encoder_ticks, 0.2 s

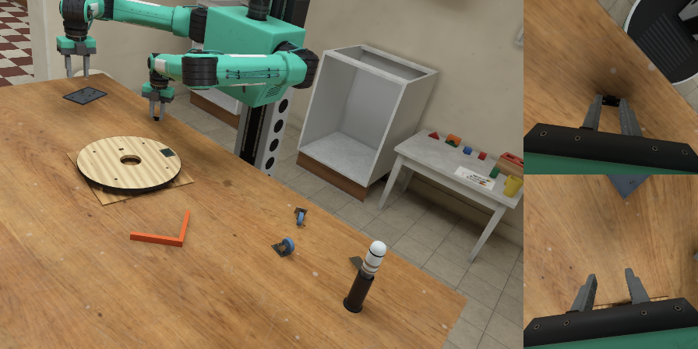R joints 89 53 -80 102 -89 99 -31, 585 -297 180, 0 1 -100, -98 17 0, 45. L joints 92 -11 -106 103 -92 73 -32, 337 -176 22, 0 0 -100, -55 84 0, 26. Torso joints 531. Base. Camera 1305 999 752, -71 -47 -52, -63 75 19
3062,2654,1139,3212,1036,3177,1697,45,3097,1925,836,3225,997,2882,1679,26,531,0,0,2048

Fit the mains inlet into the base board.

3062,2654,1139,3211,1037,3178,1697,45,3109,1933,851,3231,1010,2891,1677,0,531,0,0,2048
